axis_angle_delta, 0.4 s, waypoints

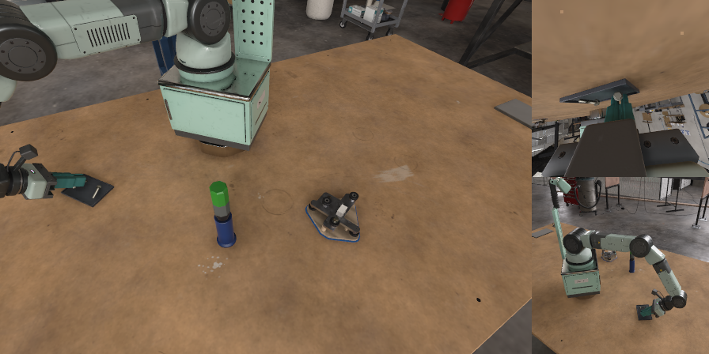R 319 -302 26, -70 32 -64, -42 -91 1, 5. Camera 656 318 605, -65 -16 -75, -27 96 3

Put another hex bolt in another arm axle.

position: 0.1 0.4 -0.2; rotation: -0.09 -0.05 -0.99 0.5; gripper: 1.8
